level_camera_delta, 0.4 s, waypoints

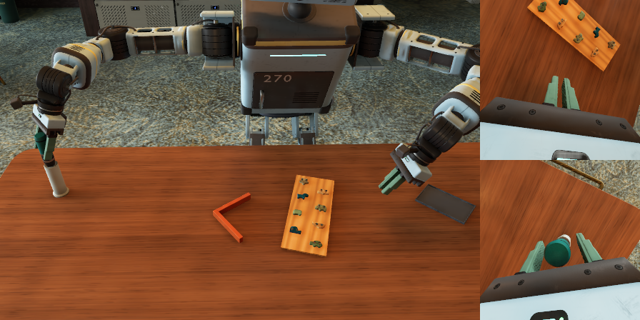R -571 722 947, -32 91 -28, -66 0 75, 62. L 403 780 844, -50 87 -1, -17 -8 98, 10. Base. Camera 893, 0 63 78, 100 0 0

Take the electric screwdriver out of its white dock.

R500501500500500500438 L500500500500500500501 B500500500
